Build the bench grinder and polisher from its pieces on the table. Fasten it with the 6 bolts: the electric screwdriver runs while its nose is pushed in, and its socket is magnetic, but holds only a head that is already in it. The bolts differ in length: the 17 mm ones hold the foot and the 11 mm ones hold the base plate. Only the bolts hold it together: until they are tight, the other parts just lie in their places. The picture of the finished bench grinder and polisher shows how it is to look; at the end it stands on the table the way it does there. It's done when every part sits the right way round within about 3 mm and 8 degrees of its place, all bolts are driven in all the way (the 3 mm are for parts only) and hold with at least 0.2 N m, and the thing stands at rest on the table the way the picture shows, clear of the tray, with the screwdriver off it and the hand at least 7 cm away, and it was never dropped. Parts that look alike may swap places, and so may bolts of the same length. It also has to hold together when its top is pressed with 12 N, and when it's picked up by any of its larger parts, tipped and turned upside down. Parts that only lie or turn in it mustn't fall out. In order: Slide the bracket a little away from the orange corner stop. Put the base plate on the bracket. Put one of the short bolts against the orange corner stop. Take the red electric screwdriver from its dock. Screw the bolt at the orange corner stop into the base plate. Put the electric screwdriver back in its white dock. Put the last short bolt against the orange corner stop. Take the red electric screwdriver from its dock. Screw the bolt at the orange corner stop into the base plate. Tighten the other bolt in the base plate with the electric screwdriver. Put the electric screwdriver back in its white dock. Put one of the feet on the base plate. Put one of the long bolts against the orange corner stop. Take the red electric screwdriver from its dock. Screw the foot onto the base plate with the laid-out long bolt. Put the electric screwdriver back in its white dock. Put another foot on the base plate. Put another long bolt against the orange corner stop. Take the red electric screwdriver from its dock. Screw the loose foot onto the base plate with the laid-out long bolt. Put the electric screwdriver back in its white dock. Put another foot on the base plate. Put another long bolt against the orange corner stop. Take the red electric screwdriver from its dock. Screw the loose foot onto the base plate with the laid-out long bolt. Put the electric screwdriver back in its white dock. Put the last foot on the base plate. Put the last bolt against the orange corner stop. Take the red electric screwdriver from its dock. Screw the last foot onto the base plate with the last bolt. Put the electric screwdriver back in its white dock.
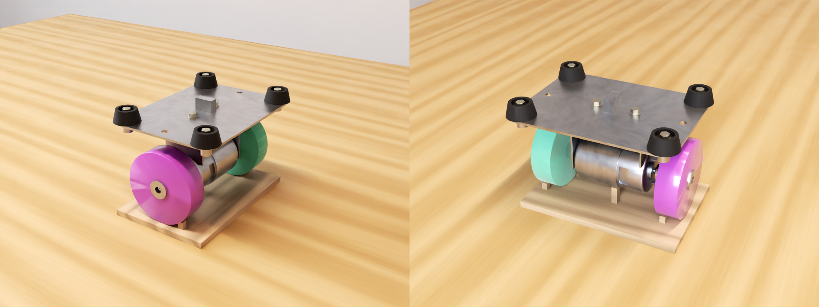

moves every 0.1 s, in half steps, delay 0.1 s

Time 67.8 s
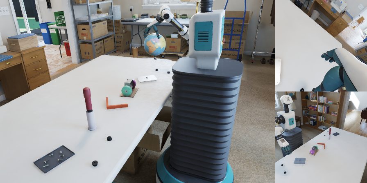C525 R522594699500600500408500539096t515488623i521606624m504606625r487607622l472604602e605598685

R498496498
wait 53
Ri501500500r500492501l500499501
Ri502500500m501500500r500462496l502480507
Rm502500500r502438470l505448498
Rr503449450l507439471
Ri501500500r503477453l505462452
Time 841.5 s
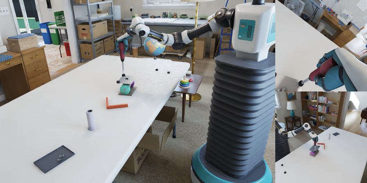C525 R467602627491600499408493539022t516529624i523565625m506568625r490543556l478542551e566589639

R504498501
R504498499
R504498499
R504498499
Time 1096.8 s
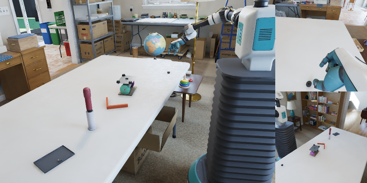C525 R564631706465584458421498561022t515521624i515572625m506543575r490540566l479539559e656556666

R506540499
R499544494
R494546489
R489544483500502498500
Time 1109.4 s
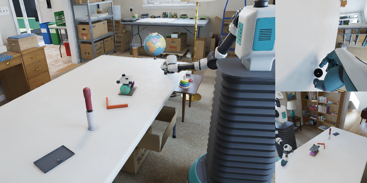C525 R556666695543572555421500561020t515522624i515571625m507543574r490541566l479539559e625620618

R505492503481500514500
R507492506473500521500
R507492506466500528500
R507492506463500531500
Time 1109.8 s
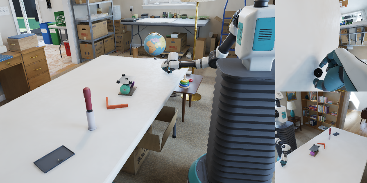C525 R556666695533584543421500561020t515522624i515571625m507543574r490541566l479539559e632618625

R507490506461500531500
R507492504461500529500
R505492503461500529500
R505494503461500531500
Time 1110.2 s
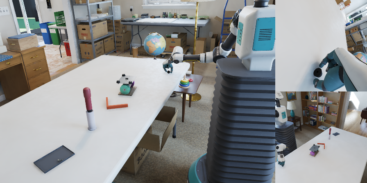C525 R557666695513597518421500561020t515522624i515571625m507543574r490541566l479539559e642613636

R505494503461500529500
R507496504464500527500
R507496504466500526500
R505498503469500524500
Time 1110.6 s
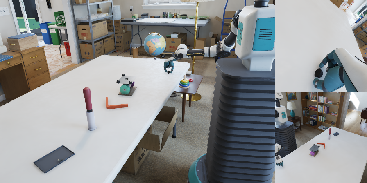C525 R557666696493599491421500561020t515522624i515571625m507543574r490541566l479539559e649605645

R505498503469500522500
R505500503471500523500
R505500503473502521500
R504500503476502520500
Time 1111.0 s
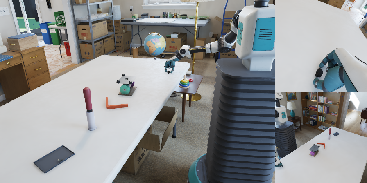C525 R557666696477593470421500561020t515522624i515571625m507543574r490541566l479539559e650600649

R504498503476500518500
R504500501476500518500
R502498498480500516500
R500496498487500512500
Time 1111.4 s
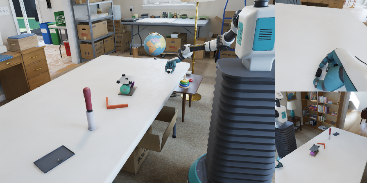C525 R557667696465583455421500561020t515522624i515571625m507543574r490541566l479539559e647597651

R500494498494500507500
R501494496
hold
hold
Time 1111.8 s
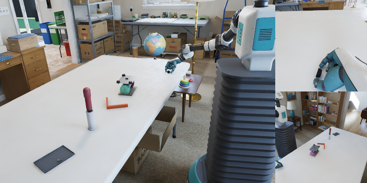C525 R557666696462579452421499561020t515522624i515571625m507543574r490541566l479539559e646597651

hold
R501496496
Rt501505500i500495500
hold
Rt500505500i500495500
Rt500504500i500495500
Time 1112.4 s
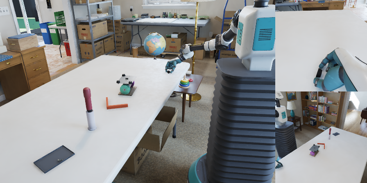C525 R557666696462579452421499561014t515527624i515567626m507543574r490541566l479539559e646597651

Rt500501500i500498500
Rt500503499i500495499
Rt500508498i501491497m500500497r500500497l500501498
Rt501511497i502489496l501500497
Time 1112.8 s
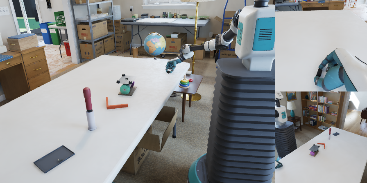C525 R557666696462579452421499561010t515528624i515564626m507543574r490541566l479539559e646597651

Ri502490497m500500497r500500497l501501497
Rt501512497m500500497r500500497l501501498
Rt501511497m500500497l500500498
Rm500500497r500500497l500500498
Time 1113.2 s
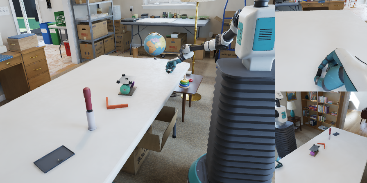C525 R557666696462579452421499561009t515529624i516563625m507544569r490541561l479540556e646597651

Ri501490497m500500497l500500498
Rm500500497r500501497l500501498
Rm500500497l500501498
Rm500500497r500501498l500501498
Rm500501498
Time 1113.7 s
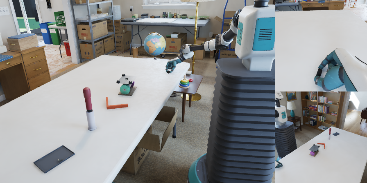C525 R557666696462579452421499561009t515530624i515563625m507544565r490541558l479541552e646597651

Rr499501499l500501499
R501492496503500496500
R501490496506502493500r500501499
R501488496510502490500r500501499
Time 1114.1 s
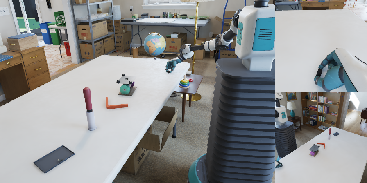C525 R557666696464581454421500562009t515530624i515563625m507545563r490542556l478542551e647597651

R499488494515500485500
R498488491520500484500
R496490491524500482500
R496494491524498482500
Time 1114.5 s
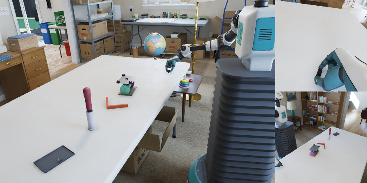C525 R557665696474590465421501562009t515530624i515563625m507545563r490543556l478542551e651598650

R496494491526498483500
R496494491526500481500
R495494493529500477500
R495494493531500476500
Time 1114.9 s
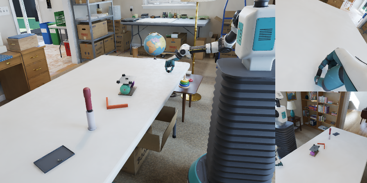C525 R557664695487598483421500561009t515530624i515563625m507545563r490543556l478542551e650603646

R495496493533500476500
R495496493534500474500
R495496493534500474500
R495496493536500473500
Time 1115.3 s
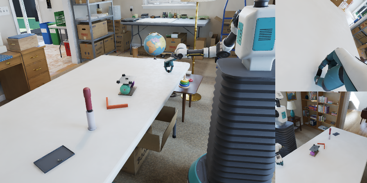C525 R556664695505600507421500562009t515530624i515563625m507545563r490543556l478542551e644610639

R497500493536500473500
R497500493536500473500
R497500493536500473500
R495500493536500473500
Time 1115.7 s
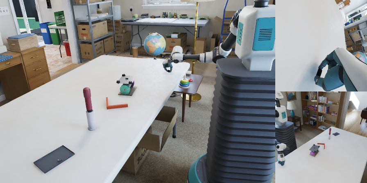C525 R556664695525592532421500562009t515530624i515563625m507545563r490543556l478542551e635617629

R495500493536500473500
R497502493537502471500
R499504494536502473500
R498506491534500474500
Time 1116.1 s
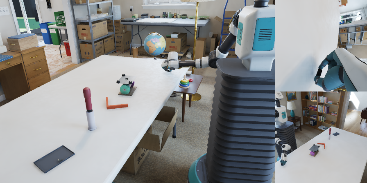C525 R556665695542574553422500563009t515530624i515563625m507545563r490543556l478542551e626620619

R498508491529498477500
R497506493522498482500
R499502496515498489500
hold
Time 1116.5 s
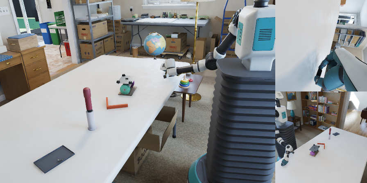C525 R556666694550558564421500562009t515530624i515563625m507545563r490543556l478542551e620620615

R500496498
R500496500502500500500
hold
R502496498
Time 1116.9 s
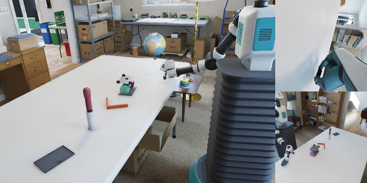C525 R555666695550557565421500561009t515530624i515563625m507545563r490543556l478542551e620620614

hold
hold
R502498498
hold
R500500498
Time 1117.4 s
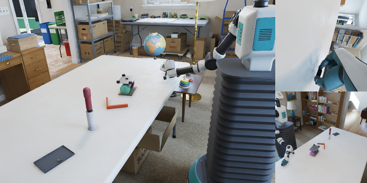C525 R556667695550557565421500561009t515530624i515563625m507545563r490543556l478542551e620620614

R501502496
R501502496
R502500498
R502500498
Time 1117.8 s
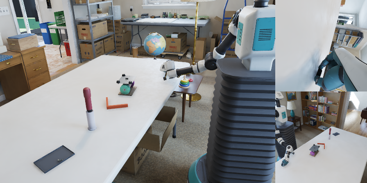C525 R555668694550557565421500562009t515530624i515563625m507545563r490543556l478542551e620620614

R502500498
R500496498
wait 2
R502496498
Rt502510497
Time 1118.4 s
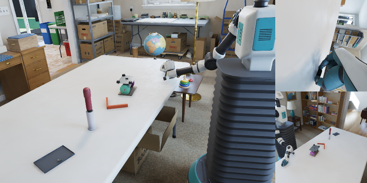C525 R555668694550557565421500561009t515530624i515563625m507545563r490543556l478542551e620620614

hold
hold
Rt502508498i501492498
Rt500503500i500497500
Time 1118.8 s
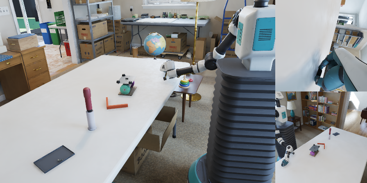C525 R555668694550557565421500561009t515530624i515563625m507545563r490543556l478542551e620620614

Rt500499500i500501500
Rt500498500i500502500
hold
hold
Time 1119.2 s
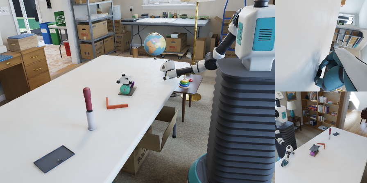C525 R556668694550557565421500562012t515528624i515566625m507545563r490543556l478542551e620620614

Rt500496500i500504500r500500501
Rt500495501i500506500m500499505r500499502l500500503
Ri500506500m500500506r500498506l501498505
Ri500503500m499500506r500499504l500499503
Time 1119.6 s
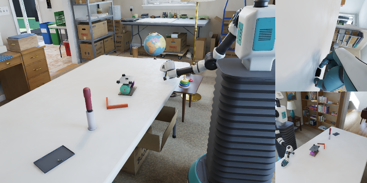C525 R556668694550557565421500561019t514523624i515571625m507544567r490542559l478541554e620620614

Rt501499500m499500506r500497504l500498504
Rt501499500i500499500r500498503l500499504
Ri500499500r500499503l501499503
Rt501499500m500500502
